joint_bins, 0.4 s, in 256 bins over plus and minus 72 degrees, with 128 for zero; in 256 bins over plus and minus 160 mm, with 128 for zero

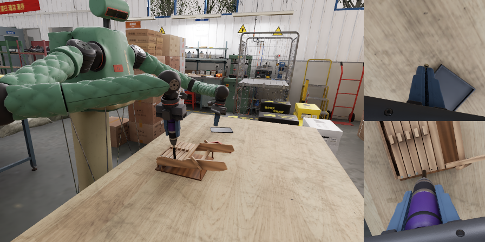R joints 55 68 -58 123 -96 88 -37, 626 -334 951, 2 16 -99, 100 -3 1, 34. L joints 51 51 -62 111 74 -92 97, 682 236 830, -9 -11 -99, -69 73 -2, 2. Torso joints 685. Camera 947 -1071 1248, -34 89 -29, 93 37 3

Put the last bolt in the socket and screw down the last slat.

118 139 134 124 147 104 110 55 124 117 134 121 149 132 145 1 129
